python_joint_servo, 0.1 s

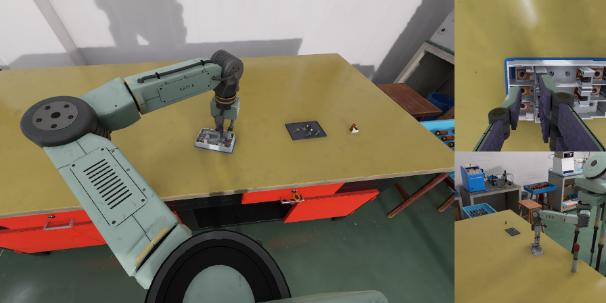R joints -48 103 88 108 -102 -90 -40, 700 -51 72, 1 2 -100, 34 94 3, 19. Torso joints 576. Base. Camera 232 -8 541, 63 -7 -77, -11 -99 0
arm.servo_j([-0.837, 1.804, 1.528, 1.878, -1.787, -1.562, -0.694])
arm.gripper.move(0.019)
torso.move(0.576)
base.move(0.000, 0.000, 0.000)

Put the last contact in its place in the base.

arm.servo_j([-0.835, 1.804, 1.529, 1.877, -1.786, -1.563, -0.695])
base.move(0.003, -0.020, -0.002)
